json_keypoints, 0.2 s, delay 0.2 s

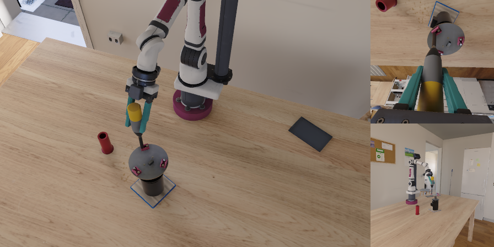R 383 -45 340, 50 -6 -87, 11 99 -1, 37. Camera 844 283 1118, -54 -20 -82, -34 94 -1
{"arm": {"points": [324.0, -37.2, 444.2, 380.2, -73.0, 340.4, 386.7, -16.2, 340.1]}}

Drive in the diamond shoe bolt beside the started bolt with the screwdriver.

{"arm": {"points": [324.2, -37.2, 443.8, 380.8, -68.0, 339.9, 386.2, -21.1, 339.6]}}
